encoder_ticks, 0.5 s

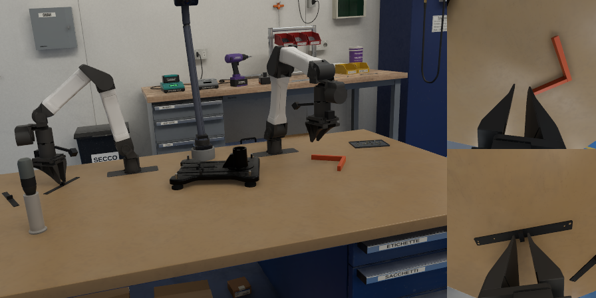R joints -83 10 117 53 90 39, 120 -560 782, 0 -1 -100, 85 -53 1, 22. L joints -12 9 96 75 90 0, 326 359 875, 0 0 -100, -21 98 0, 24. Camera 1686 -300 1251, -94 22 -26, 24 97 -6
1104,2160,3380,2647,3073,2494,22,1907,2156,3138,2898,3073,2047,24

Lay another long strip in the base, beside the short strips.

1104,2162,3384,2642,3073,2494,9,1907,2155,3138,2898,3073,2047,24
